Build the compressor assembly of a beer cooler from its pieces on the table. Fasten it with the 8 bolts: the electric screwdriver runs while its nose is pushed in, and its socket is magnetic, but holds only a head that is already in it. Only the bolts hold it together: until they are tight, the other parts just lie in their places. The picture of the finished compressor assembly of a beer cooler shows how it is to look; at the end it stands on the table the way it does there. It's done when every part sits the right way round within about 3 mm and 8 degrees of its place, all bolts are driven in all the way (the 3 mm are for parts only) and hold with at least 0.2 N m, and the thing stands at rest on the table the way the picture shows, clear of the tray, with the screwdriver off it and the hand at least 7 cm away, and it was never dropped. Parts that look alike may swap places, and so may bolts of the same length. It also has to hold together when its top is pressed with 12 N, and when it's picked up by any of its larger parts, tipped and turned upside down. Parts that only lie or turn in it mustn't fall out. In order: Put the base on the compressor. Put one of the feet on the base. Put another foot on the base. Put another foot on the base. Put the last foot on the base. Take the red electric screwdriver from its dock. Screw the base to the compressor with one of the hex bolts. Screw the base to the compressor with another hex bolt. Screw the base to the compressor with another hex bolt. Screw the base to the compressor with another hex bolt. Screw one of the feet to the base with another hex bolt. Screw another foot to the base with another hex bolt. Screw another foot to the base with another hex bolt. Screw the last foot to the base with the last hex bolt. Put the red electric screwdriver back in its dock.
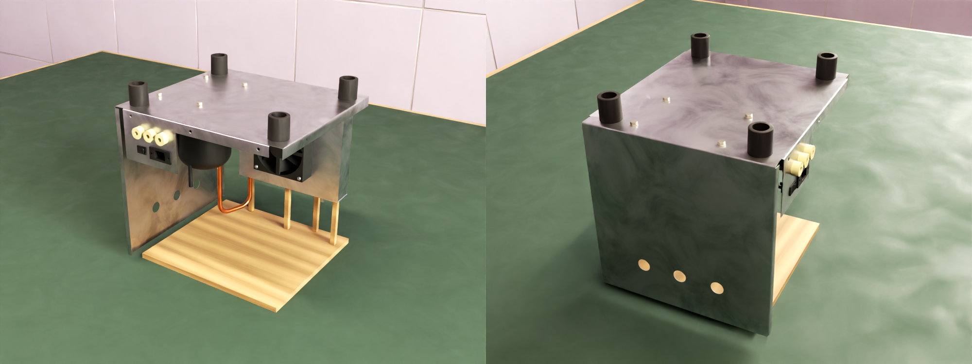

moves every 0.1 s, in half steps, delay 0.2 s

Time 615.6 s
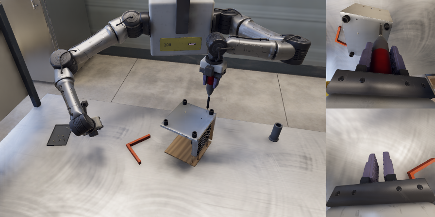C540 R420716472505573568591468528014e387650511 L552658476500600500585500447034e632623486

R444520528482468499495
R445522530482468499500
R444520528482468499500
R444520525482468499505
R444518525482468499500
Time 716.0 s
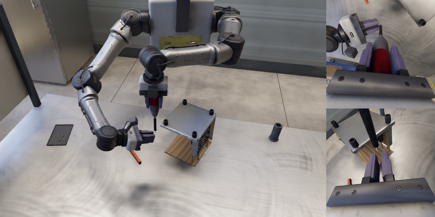C540 R490689430591526531532500405010e416666490 L494650432500600500600500496034e563615473

hold
hold
hold
hold
hold
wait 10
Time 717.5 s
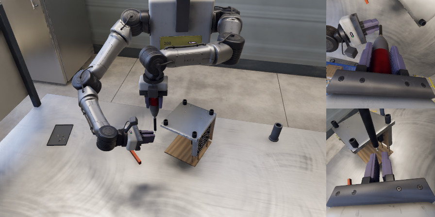C540 R490689430591526531532500405010e416666490 L494650432500600500600500496034e563615473

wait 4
R494504500 L503496503
R479514502497496503500 L512488517
R458524507492494506500 L523484535
R436528519483488512500 L537490554e566496493
R419528531479482516500e454478523 L548500566
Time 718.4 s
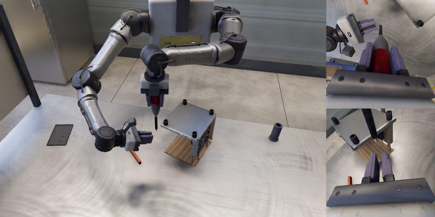C540 R487691430591528532534499406010e415666490 L495649435500600500600500496034e565615473

R414526535477480519500 L552502573
R413526532475480518500 L552498573
R413530532475480518500 L552500573
R412530533475480518500 L551500572
R412530533477480519500 L549500570
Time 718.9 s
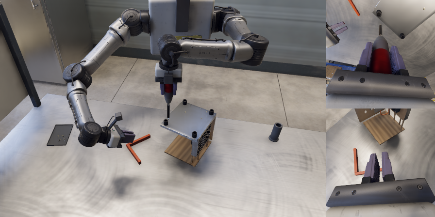C540 R466699438579548538549487414010e404661496 L508649452500600499600500496034e584615471

R412530533477480519500 L551498569
R413530532477480519500e459472536 L551500572
R412530530475482518500 L551502572
R411526529475480518500 L552502573
R409526533477480519500 L551504572
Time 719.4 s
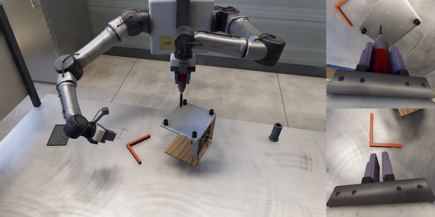C540 R444706447562569537566479428010e393656506 L522649471500600499600500496034e600617473

R408528535477480519500 L546510565
R405530535475480518500 L536518552
R408528532475480518500 L521528530
R412526530475482518500 L509532511501500501500
R415524527477482519500 L501530501
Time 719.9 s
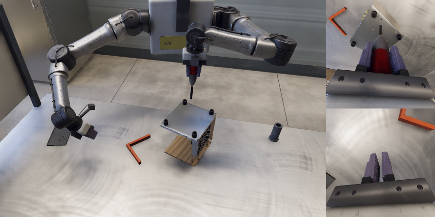C540 R419714457543585529581478446010e383649518 L534652487500600500600500496034e613619477

R415524527477480519500 L500520500
R415526527475480518500 L500508500
R415528527475480518500 L500502500
R413526529475482518500
R415524527475482518500
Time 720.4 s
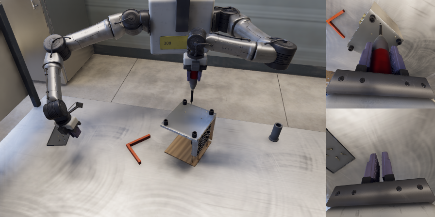C540 R397720464523596515593483466010e376642530 L534658487499600500600501496034e615623477

R415522527477482519500
R415524527477480519500
R416524526475480518500
R425526526478484515500
R453532519486490512500
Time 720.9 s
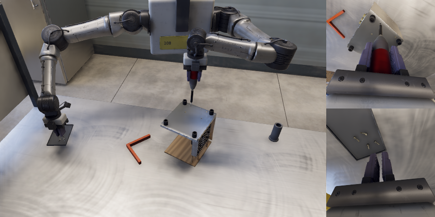C540 R374727472505600496599494486010e372635541 L534658487499600500600501496034e614623477

R479532508
R497522500
R500508500500500500500
hold
hold
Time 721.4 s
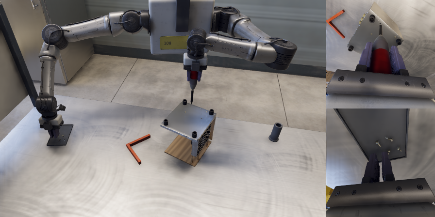C540 R366733475499599487600500493010e372634543 L535658487499600500600501496034e614623477

hold
hold
hold
hold
hold
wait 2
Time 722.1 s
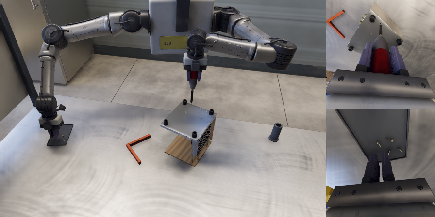C540 R366733476499599487600500493010e372634543 L534658487499600500600501496034e614623477

hold
hold
hold
hold
hold
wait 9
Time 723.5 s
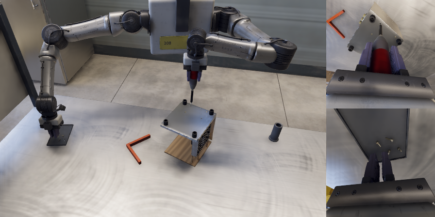C540 R366733476499599487600500493010e372634543 L534658487499600500600501496034e614623477

hold
hold
hold
hold
hold
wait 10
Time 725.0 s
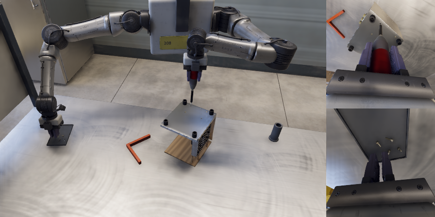C540 R366733476499599487600500493010e372634543 L534658487499600500600501496034e614623477

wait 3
R501508499 L499502499
R503516500500502500500 L497506497
R501520501 L499510499
R500520503 L499508501
R500516500 L499506501
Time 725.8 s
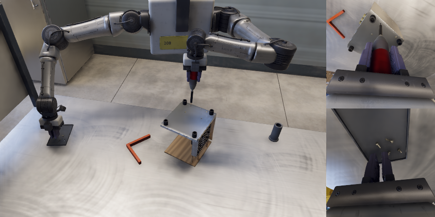C540 R366735476499599487600500492010e372635542 L534659487499600500600501496034e614624477

R500514500 L500504500
R499510499 L500502500
R500508500 L500502500
R501504499
R501504499 L500500500
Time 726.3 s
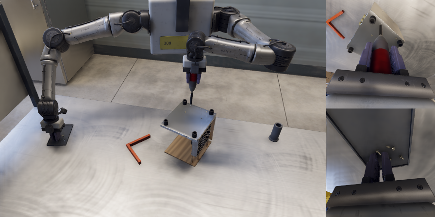C540 R366739476499599487600500492010e373638541 L534661487499600500600501496034e614625477

hold
hold
hold
hold
hold
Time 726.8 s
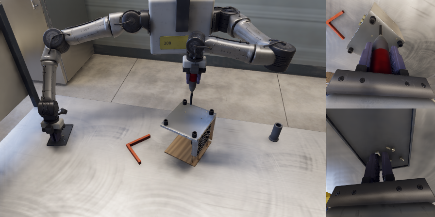C540 R366740476499599488600500492010e373638541 L534662487499600500600501496034e614625477

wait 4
L501502499
L503504500
L503506500
L501504499
L503504500
L503502503
L500502503
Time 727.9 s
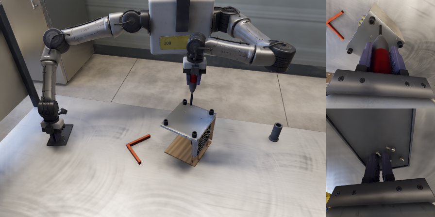C540 R366740476499599488600500492010e373638541 L534663487499600500600501496034e615626478

L497504503
L496504499
L496504496
L498502496
L503502494
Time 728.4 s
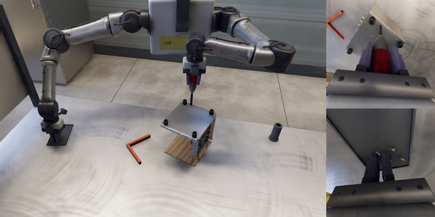C540 R366740476499599488600500492010e373638541 L534663487500600500600500496034e614626477

L504502496
L506502500
L504502504
L502502507
L497502506
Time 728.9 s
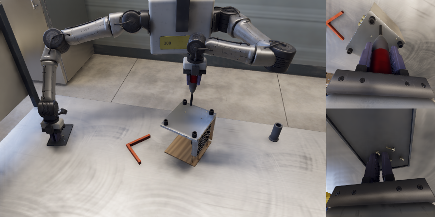C540 R366740476499599488600500492010e373638541 L534663487499600501600501496034e615626478

L493502505
L494502500
L493504496
L498504493
L503504494
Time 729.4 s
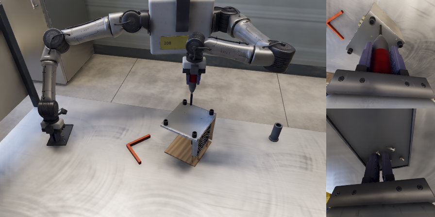C540 R366740476499599488600500492010e373638541 L534663488500600499600500496034e614626477

L506502497
L506502500
L501502501
L499504501
hold
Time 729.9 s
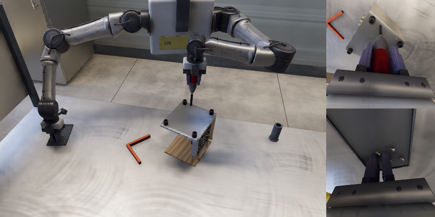C540 R366740476499599488600500492010e373638541 L534663487499600501600501496034e615626478

hold
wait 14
L500506500
L500508500
hold
L500508500
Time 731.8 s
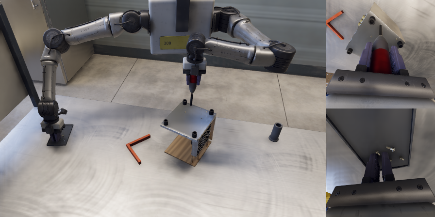C540 R366740476499599488600500492010e373638541 L534663487499600500600501496034e614626478

hold
hold
hold
hold
hold
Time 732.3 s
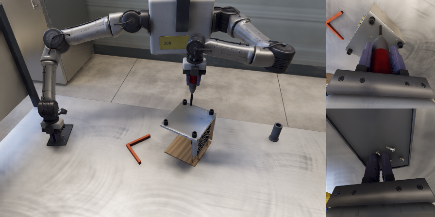C540 R366740476499599488600500492010e373638541 L534664487500600501600500496034e614627478

hold
L500508500
hold
R500502500500500500491
L500508500
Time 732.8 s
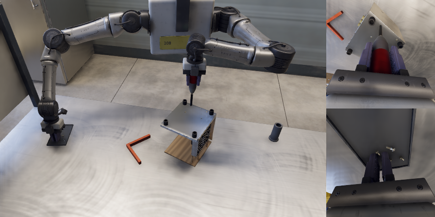C540 R366740476499599488600500492010e373638541 L534664487500600501600500496034e614627478

hold
hold
hold
L500508500
hold
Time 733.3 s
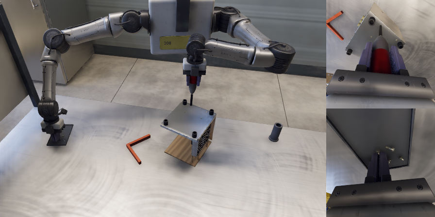C540 R366740476499599488600500492002e373638541 L534664487499600500600501496034e614627478

hold
hold
L500508500
hold
hold
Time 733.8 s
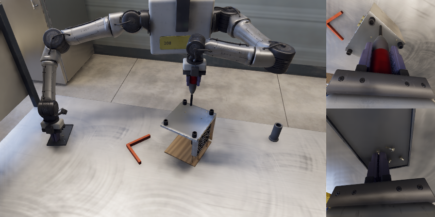C540 R366740476499599488600500492002e373638541 L534664487499600501600501496034e614627478

L500508500
hold
hold
R506484500501502499500
R513464495503504497500 L500508500
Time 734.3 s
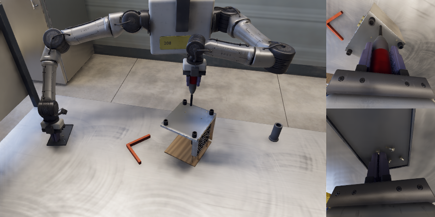C540 R366740476499599488600500492002e373638541 L534665487499600501600501496034e614627478

R539458484511510491500
R570466477519516485500
R592474471525520482500e510518468
R595476468525520482500 L501508499
R592472468526520481500
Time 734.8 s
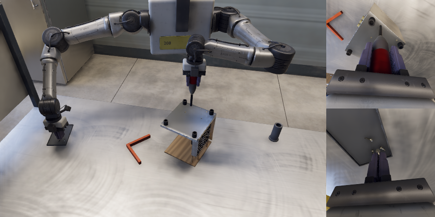C540 R376732472506600497598494483002e373637540 L534665487499600500600501496034e614627478

R594470472526520481500
R594470472526520481500 L500508500
R594470472525522479500 L500510500
R592468471525522479500
R592468471525520482500e525522452
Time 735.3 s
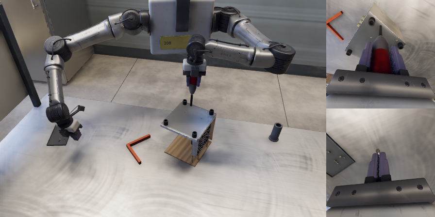C540 R401724464525595517591483462002e377644530 L534665487499600501600501496034e615628478

R594470467525520482500
R595470465526520481500
R595472468526520481500
R596470467523520481500
R595470468523522481500
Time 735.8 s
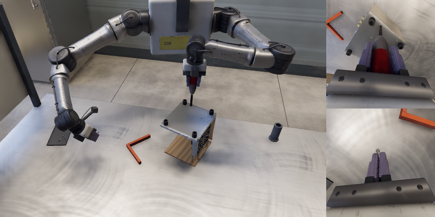C540 R423717456544585530579479443002e384651517 L534665487499600501600501497034e615628478

R594472469525522482500
R595470468525522482500e541520456
R594468467525520479500
R592466465525520479500
R592466465523522481500
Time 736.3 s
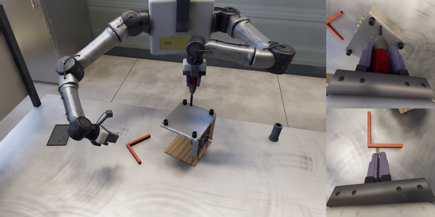C540 R451709446565566537561483423002e394657505 L534665487499600501600501497034e615628478

R593466464525522482500
R592466462526522481500
R592466462523520481500e550516467
R591470467522520482500
R575476472519518485500
